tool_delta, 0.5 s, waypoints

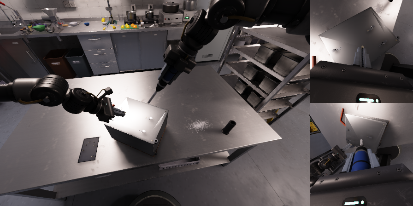R 44 288 405, -47 88 0, 88 47 1, 37. L -164 467 364, 56 76 31, 38 10 -92, 2. Base. Camera 1493, 0 73 68, 100 0 0

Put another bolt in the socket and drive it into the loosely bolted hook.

R500507501503500500463 L580502552503515510498 B500500500
